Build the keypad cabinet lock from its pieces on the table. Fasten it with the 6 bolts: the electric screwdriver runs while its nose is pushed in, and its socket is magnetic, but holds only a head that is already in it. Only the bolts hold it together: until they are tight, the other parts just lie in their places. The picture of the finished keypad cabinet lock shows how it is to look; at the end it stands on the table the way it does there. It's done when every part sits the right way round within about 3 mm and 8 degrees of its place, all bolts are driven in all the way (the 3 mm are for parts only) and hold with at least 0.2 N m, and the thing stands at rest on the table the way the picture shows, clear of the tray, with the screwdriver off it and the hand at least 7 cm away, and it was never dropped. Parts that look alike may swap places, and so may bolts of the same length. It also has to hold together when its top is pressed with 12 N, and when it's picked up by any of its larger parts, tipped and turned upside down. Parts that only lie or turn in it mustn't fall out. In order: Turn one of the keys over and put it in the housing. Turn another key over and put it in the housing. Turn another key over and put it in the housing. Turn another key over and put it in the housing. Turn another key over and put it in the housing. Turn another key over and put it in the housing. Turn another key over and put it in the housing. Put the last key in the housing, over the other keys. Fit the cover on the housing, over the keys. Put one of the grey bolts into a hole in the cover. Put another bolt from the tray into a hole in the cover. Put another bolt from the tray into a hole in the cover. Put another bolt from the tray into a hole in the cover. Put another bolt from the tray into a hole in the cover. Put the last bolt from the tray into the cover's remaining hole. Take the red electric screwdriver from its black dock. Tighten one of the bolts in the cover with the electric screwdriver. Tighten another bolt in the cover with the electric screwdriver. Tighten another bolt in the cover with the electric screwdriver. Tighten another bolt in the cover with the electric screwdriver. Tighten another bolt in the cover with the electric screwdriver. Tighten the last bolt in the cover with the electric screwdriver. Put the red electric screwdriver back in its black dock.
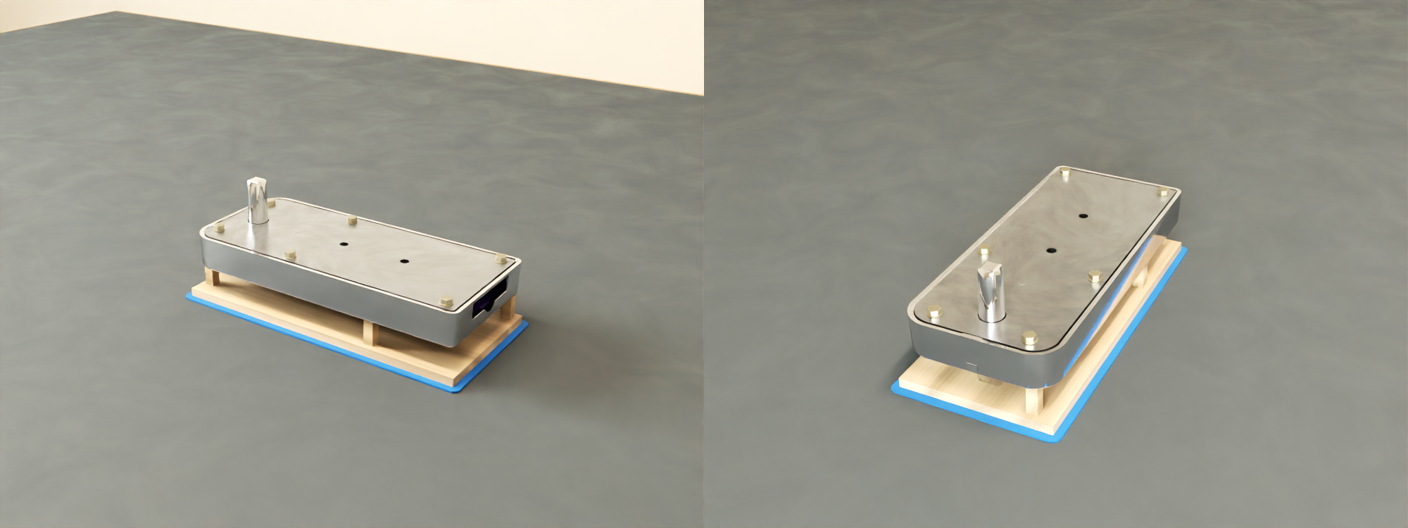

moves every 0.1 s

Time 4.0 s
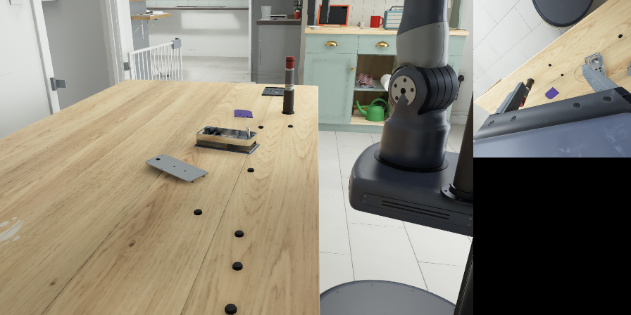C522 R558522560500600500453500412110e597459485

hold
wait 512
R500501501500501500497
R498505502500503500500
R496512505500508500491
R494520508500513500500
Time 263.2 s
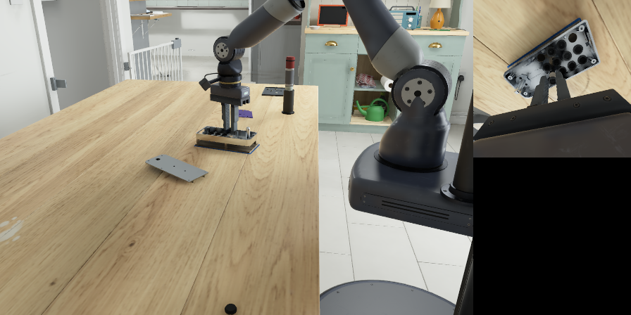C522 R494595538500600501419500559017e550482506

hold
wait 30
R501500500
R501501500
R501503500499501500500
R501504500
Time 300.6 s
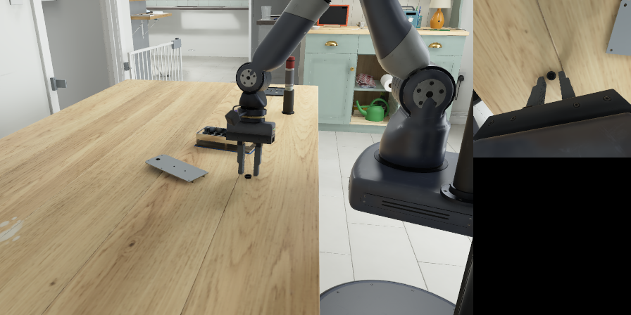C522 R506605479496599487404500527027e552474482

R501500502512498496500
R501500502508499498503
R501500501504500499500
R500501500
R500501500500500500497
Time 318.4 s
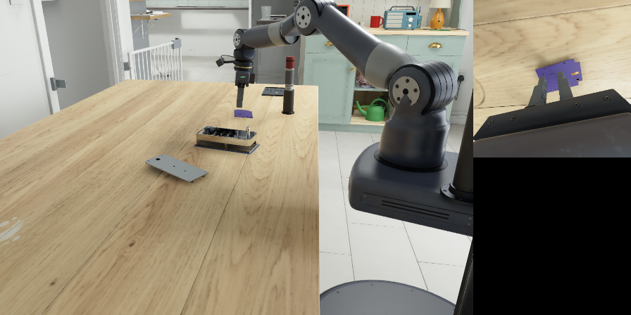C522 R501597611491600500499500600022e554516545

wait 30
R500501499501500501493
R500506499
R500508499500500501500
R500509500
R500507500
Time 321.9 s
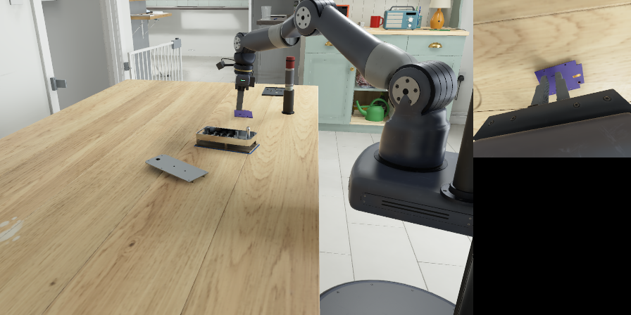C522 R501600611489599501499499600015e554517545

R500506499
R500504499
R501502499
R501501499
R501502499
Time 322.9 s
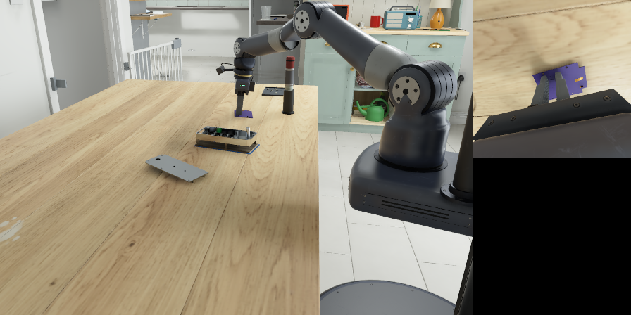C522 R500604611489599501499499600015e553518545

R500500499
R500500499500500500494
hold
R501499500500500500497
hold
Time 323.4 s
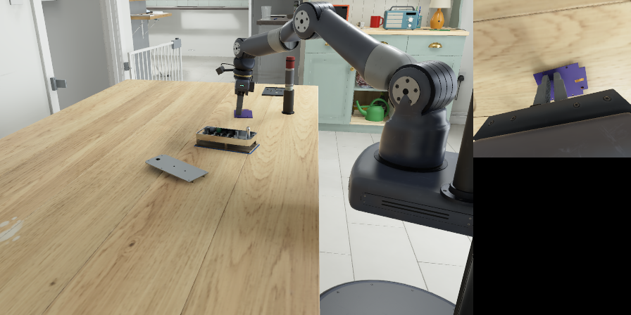C522 R500604611489599500499499600010e553519546

R501500499500500500497
hold
hold
hold
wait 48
R501498500
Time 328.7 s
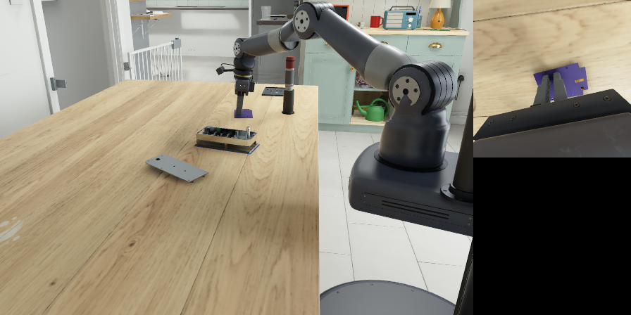C522 R500604611490599500499499600009e553519546

R500496500
R500493498500499500500
R499488494500498500500
R499482488500495499500
R497476481500491499500
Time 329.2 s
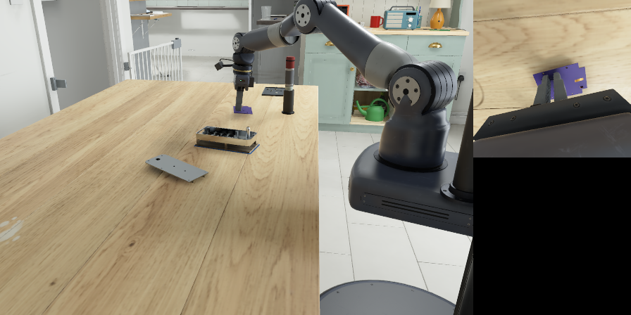C522 R500599608490600500493500600009e553515544

R496475473500487498500
R494476466501483498500
R493481461501482498500
R493487457500482498500
R493493455500481497500
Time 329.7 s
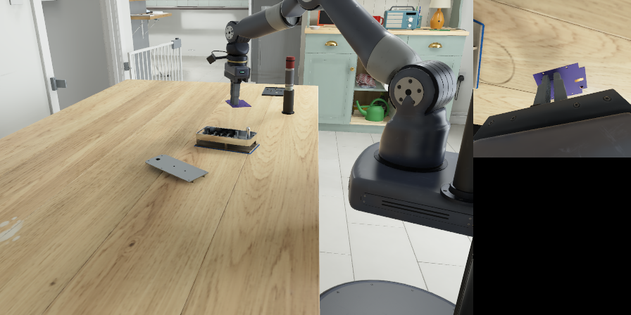C522 R496589588494600498462499593009e552499532

R492496454501481497500
R491498454501482498500
R492499454501482498500
R492500454501482498500
R492500454501482498500
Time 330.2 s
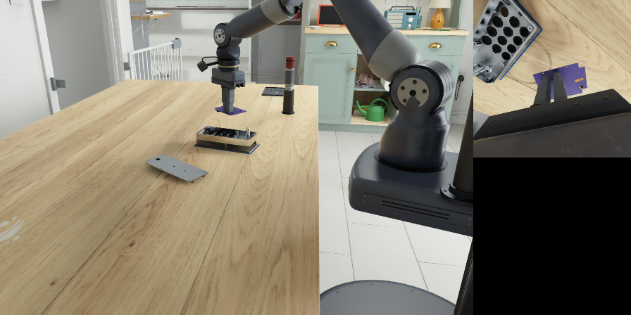C522 R491589563499600500433499574009e550489519

R492500454501482498500
R492499455501482499500
R493500456502482499500
R494502458502482499500
R494504464501485499500
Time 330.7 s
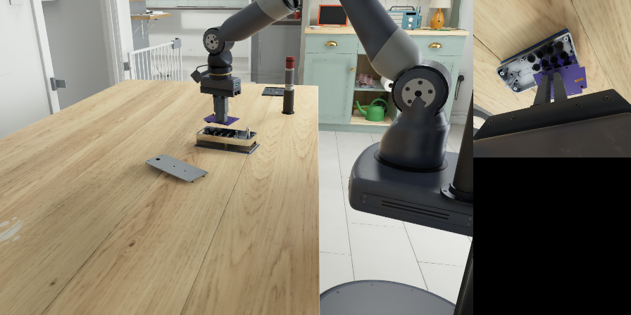C522 R487590539501600504412499547009e548483506

R495506471501488499500
R497507481501492500500
R499506491500496500500
R500503497
hold
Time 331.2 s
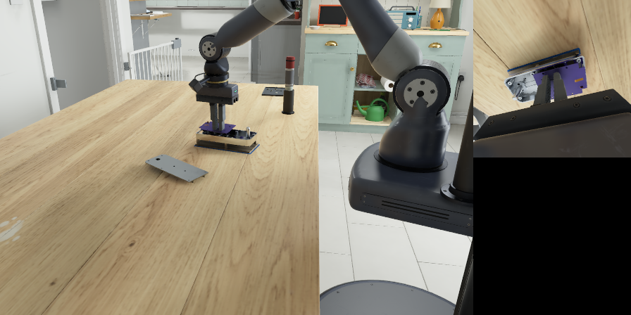C522 R486593532501600505407500538009e546483502

hold
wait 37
R501500500499499499500
R501502500498499497500
R500503500498499497500
R500503499
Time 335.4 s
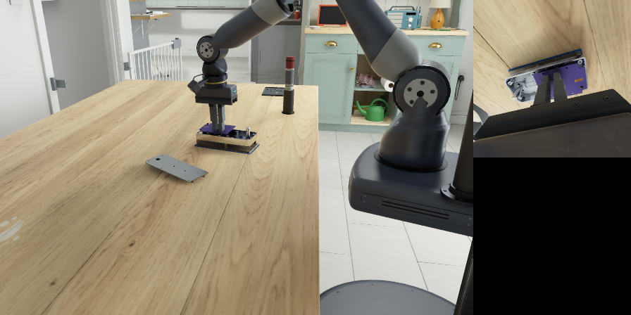C522 R486594532505600502407503537009e545485502

R501502499
R501502500
R501501500
R501501500
hold
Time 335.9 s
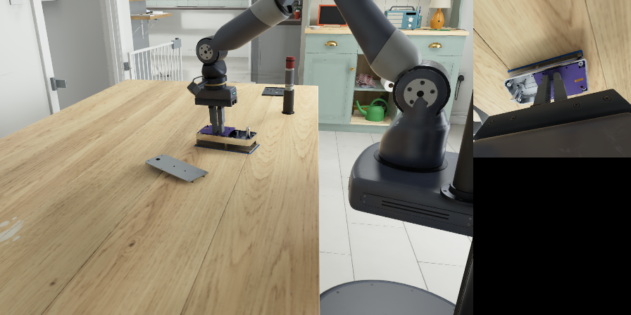C522 R486595532505600502407504537009e544485503

R501500500
R501500500
hold
R501500500
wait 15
R501500500
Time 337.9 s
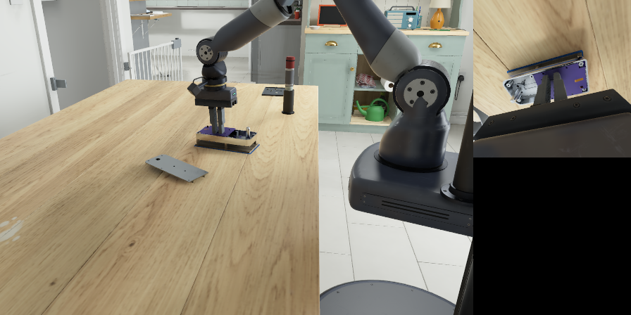C522 R486595532505600502407504537009e544485503

R501501500
R501501500
R501501500
R501501500
R501501500
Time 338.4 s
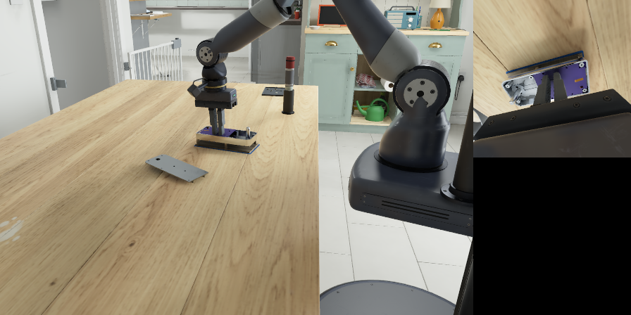C522 R486596532505600502407504537009e544486503

R500502500
R500502500
R501502500
R501501500
R501502500
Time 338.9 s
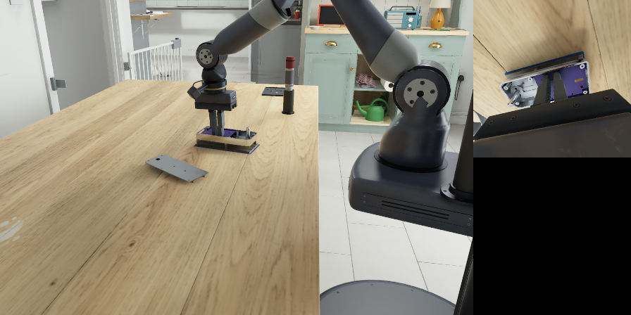C522 R485598532505600502407504537009e543487503

hold
R500501500
hold
R501501499
R501501499
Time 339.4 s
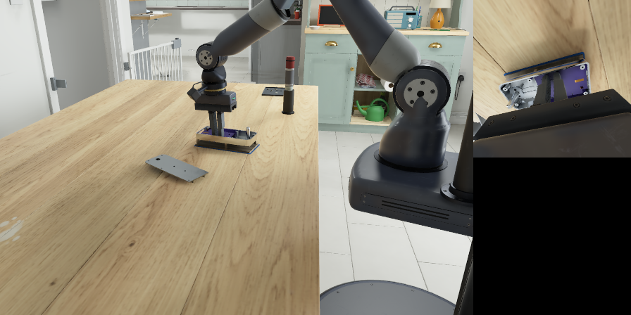C522 R485599532505600502407504537009e543487503

R502501499
R502501500
R502501501500500500497
R501499500
hold
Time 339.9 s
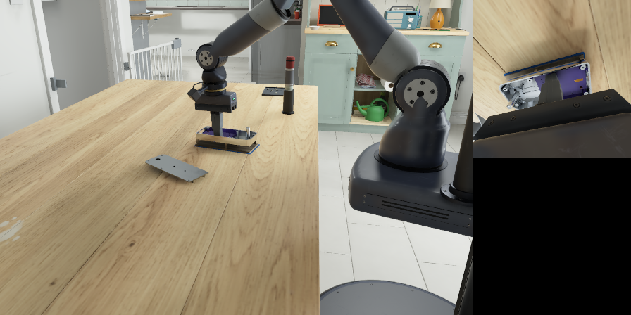C522 R485599532505600502407504537000e543487503

hold
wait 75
R501497500
R501494500
R501489500
R501486499500498500514
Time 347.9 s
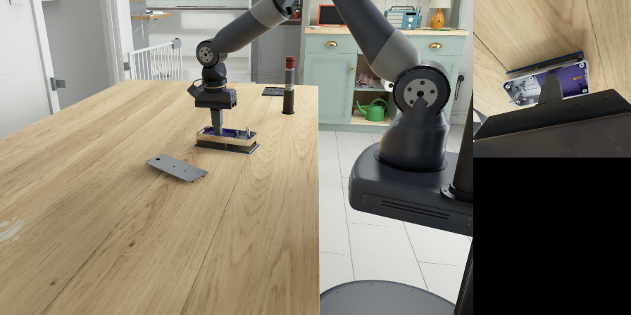C522 R485596532505600502407504537000e543486503

R500485498500493500507
R499486497500488501509
R498487495499482501500
R497490493499477500508
R496493492500474500500
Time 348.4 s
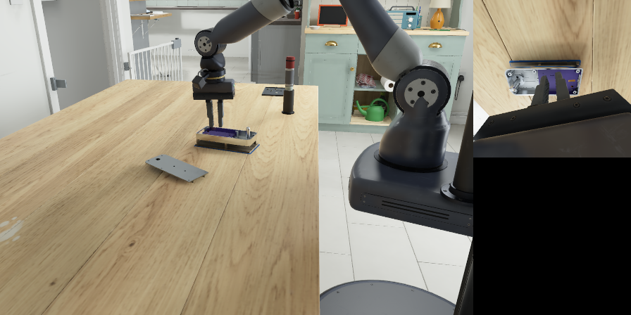C522 R484589529503600503400503506016e546483500

R495495492500472500505
R495497491499472500500
R495498490499472500505
R495499490499472500500
R495499490499471500505
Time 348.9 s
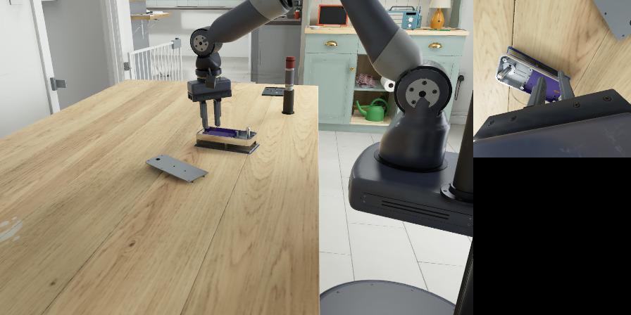C522 R481589524502600503411503455030e545482498

R494500490499472500500
R494499490499472500505
R495499491499472500500
R495499491499472500504
R495499490500472500500
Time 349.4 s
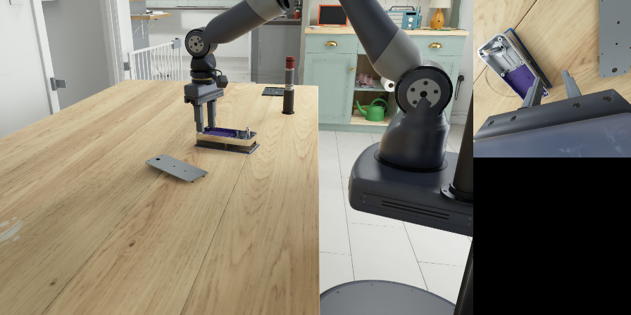C522 R477588519501600502447503415040e544483496

R495499490500472500505
R495500490499472500500
R495500490499472500505
R495499490500471499500
R494499491500471499505
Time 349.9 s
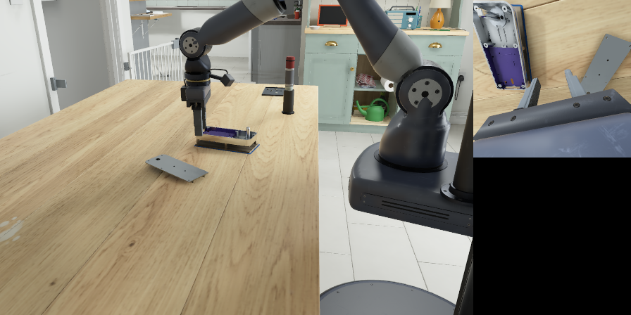C522 R474588513501600502498502400054e542484493

R494499491499472500500
R495499490499472500505
R495499490500472499500
R495500491500472499505
R495499490500472500500
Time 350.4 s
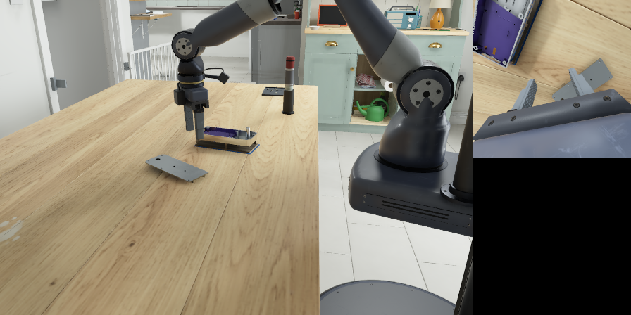C522 R471589508501600502549501413065e540485491

R495499490500472500505
R495499491500472500500
R494500491500472499505
R494499490501472500500
R495499490501472500505
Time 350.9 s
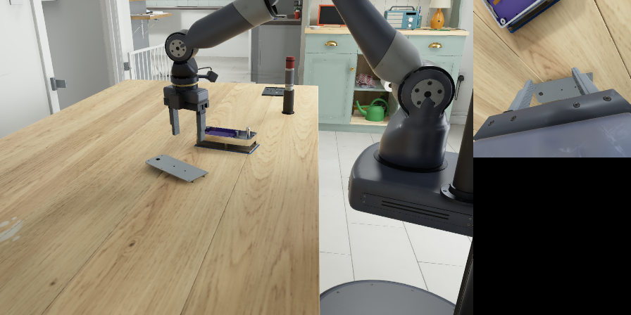C522 R467589503501600504586501450079e538486488

R496499490500472500500
R495499490500472499504
R495499491500472500500
R495499491501471500505
R495499490501471500500
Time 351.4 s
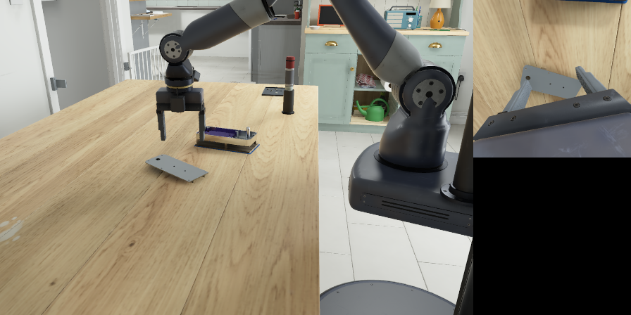C522 R464588497500600505600500501089e537487485

R494499490500472500505
R494500491500472500500
R495500491501472500500
R495501491501472500500
R496502491501472501500
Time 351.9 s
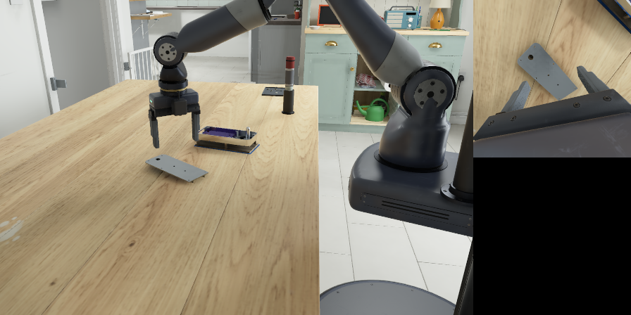C522 R461589492498600505586499552094e535489482

R497505493500474501500
R497507494500476500505
R497510495500481500500
R498510496500487501500
R500507498500494501497
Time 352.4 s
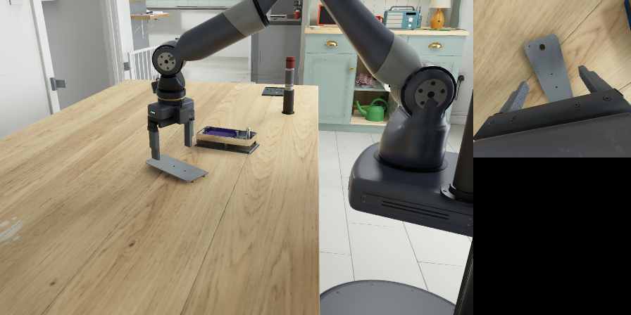C522 R459594489496600504562499578097e533491481

R501505500500498500500
hold
hold
R501499500
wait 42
R501500500500500500494
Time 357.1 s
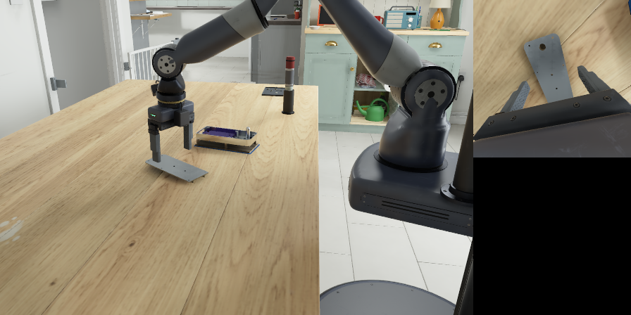C522 R459595489496600504562499578096e533491481

R501504500
R501508500500500500494
R501510499500500501494
R501509499500500501494
R501507499500500500495
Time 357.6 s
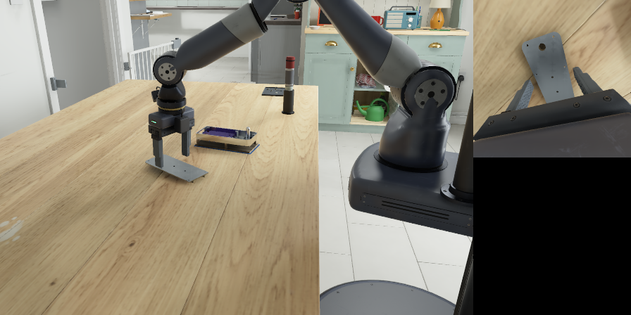C522 R459600489495600504562500578080e531493481

R501506500
R501505500
R501504500
R501503500
hold
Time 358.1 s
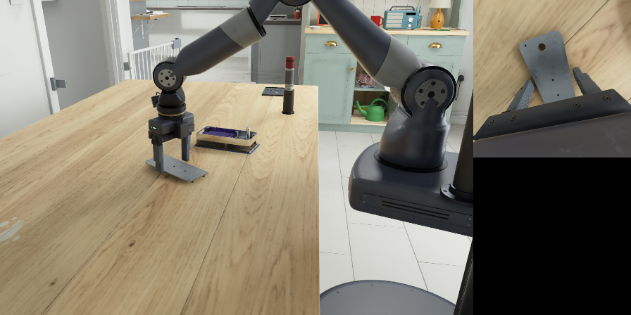C522 R459603488496600504562499578079e530495481

R501500500
R501500500
hold
R501500501
hold
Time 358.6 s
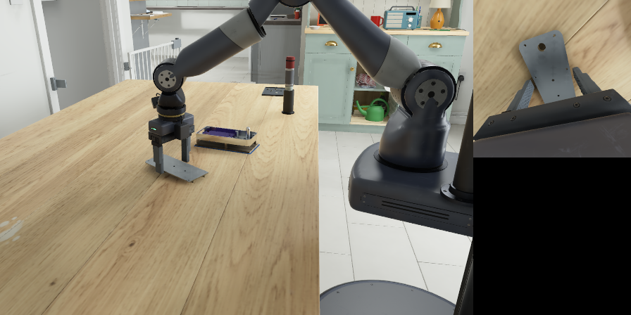C522 R459603488496600504562499578079e530495481

R501500500
hold
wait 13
R501499501500500500460
R501499501500500500460
R501499500500500500460
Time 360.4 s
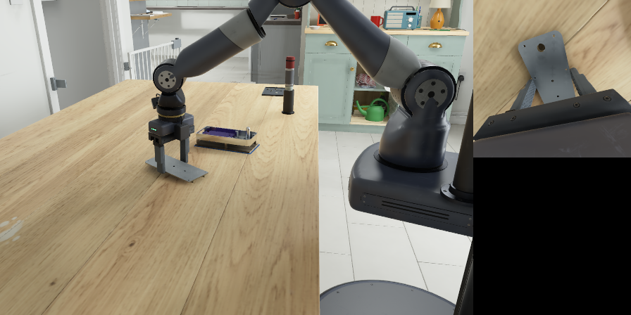C522 R458604488496600504562499578069e530495481

R501499500500500501460
R501499500500500501490
R501499500500500500490
R501499500500500500490
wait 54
R501498500
R501497500
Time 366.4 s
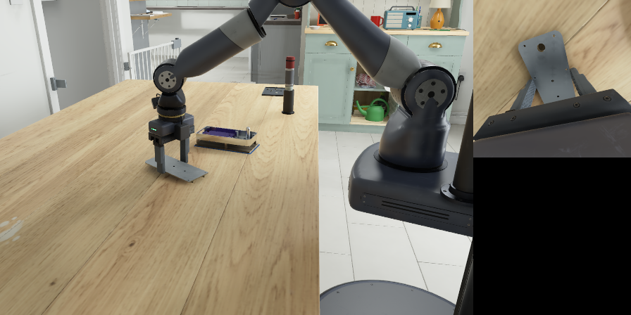C522 R458604488495600504562499578069e530495481

R501494501500501500500
R502491501500503500500
R503490502500505500500
R504489503500508500500
R505490504500512500500
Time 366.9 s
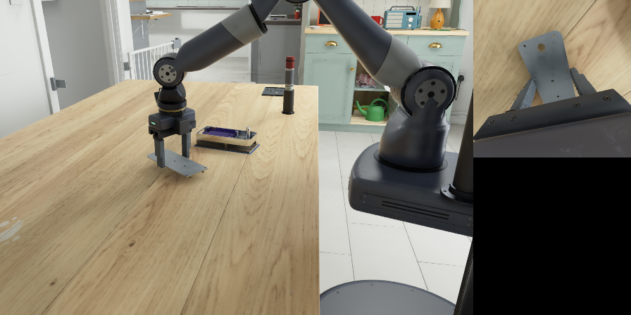C522 R459600489496600505570499572069e531493481

R506491505500516500500
R506493505500517500500
R506494505500518500500
R507494505499518500500
R507494505499518500500
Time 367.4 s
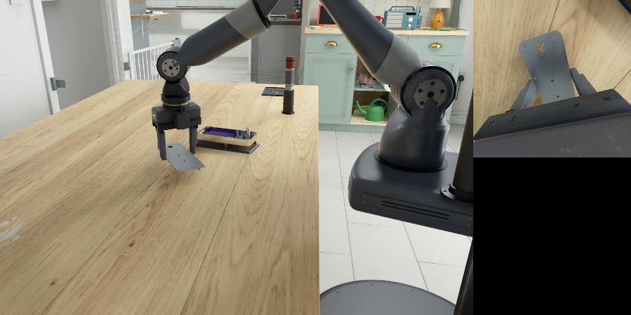C522 R462597492498600505589500545069e533491482

R507494506500518500500
R507494506500518500500
R507494505500518500500
R508495505499518500500
R507495505499518500500
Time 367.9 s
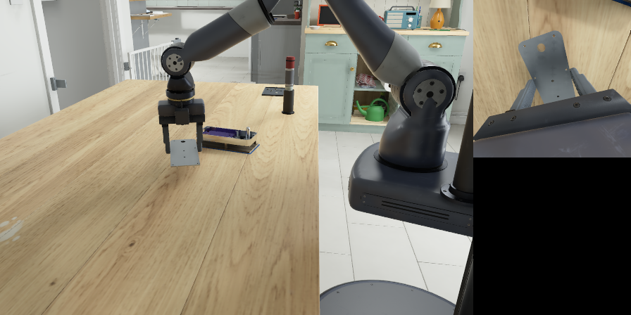C522 R466595495500600505599500512069e535489483

R507494505500518500500
R507494505500518499500
R507494505500518500500
R507494505500518500500
R507494505499517500500
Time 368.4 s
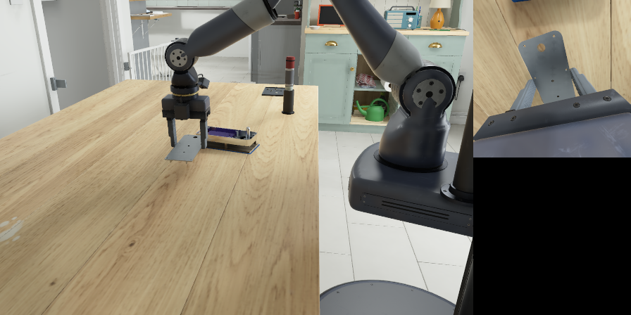C522 R469593497502600504598499478069e537487485

R507495505499518500500
R507495504500518500500
R507494503500518500500
R507494504500518500500
R507494505499518500500
